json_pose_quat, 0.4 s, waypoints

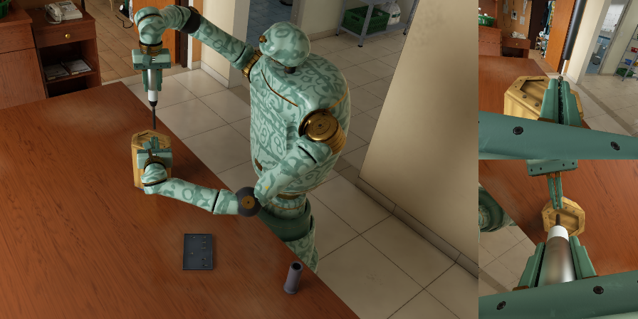R 522 -113 441, 0 0 -100, 99 -17 0, 31. L 529 -89 246, -26 -97 0, -97 26 0, 3. Base. Camera 835 1080 1133, -38 -69 -62, -90 42 9
{"right": {"position": [0.522, -0.113, 0.441], "rotation": [0.001, -0.765, -0.644, 0.000], "gripper": 0.031}, "left": {"position": [0.529, -0.089, 0.246], "rotation": [0.564, 0.430, -0.559, 0.430], "gripper": 0.003}, "base": [0.000, 0.000, 0.000]}

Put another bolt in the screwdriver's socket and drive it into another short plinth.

{"right": {"position": [0.521, -0.114, 0.442], "rotation": [0.002, -0.766, -0.643, 0.001], "gripper": 0.000}, "left": {"position": [0.527, -0.099, 0.246], "rotation": [0.563, 0.434, -0.560, 0.427], "gripper": 0.006}}
